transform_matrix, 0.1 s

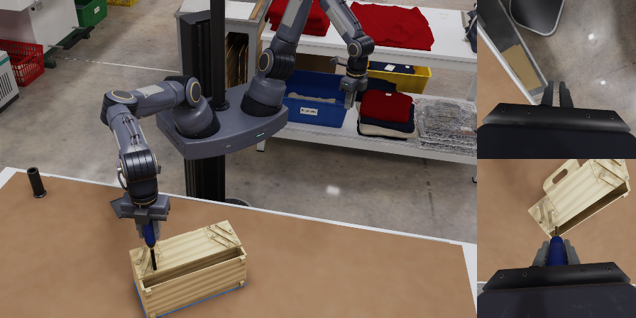R 534 -538 300, 0 1 -100, 62 79 0, 30. L 345 329 313, 0 -1 -100, -26 97 -1, 11. Base. Camera 1339 -799 1186, -66 43 -62, 54 84 2
right matrix: -0.787 0.617 -0.003 0.534 0.617 0.787 0.008 -0.538 0.007 0.004 -1.000 0.300; gripper: 0.030
left matrix: -0.965 -0.261 -0.004 0.345 -0.261 0.965 -0.011 0.329 0.007 -0.009 -1.000 0.313; gripper: 0.011
base: 0.000 0.000 0.000

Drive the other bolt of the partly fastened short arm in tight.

right matrix: -0.787 0.617 -0.003 0.535 0.617 0.787 0.008 -0.537 0.007 0.004 -1.000 0.300; gripper: 0.000
